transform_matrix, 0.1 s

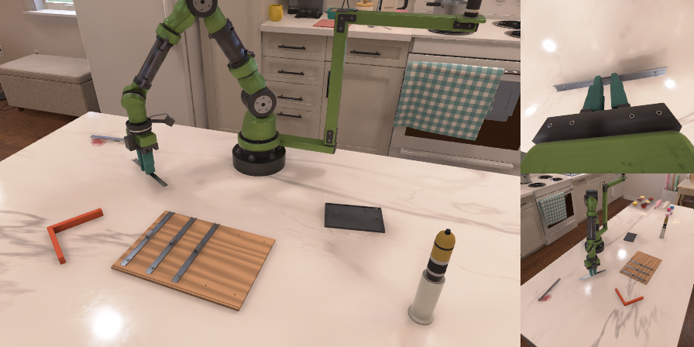R 190 -287 36, 0 0 -100, 49 87 0, 17. Camera 988 351 632, -79 -28 -54, -33 95 -1
matrix: -0.872 0.490 0.002 0.190 0.490 0.872 -0.001 -0.287 -0.002 0.000 -1.000 0.036; gripper: 0.017

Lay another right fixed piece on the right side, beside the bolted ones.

matrix: -0.810 0.587 0.000 0.225 0.587 0.810 0.003 -0.263 0.002 0.002 -1.000 0.050; gripper: 0.000
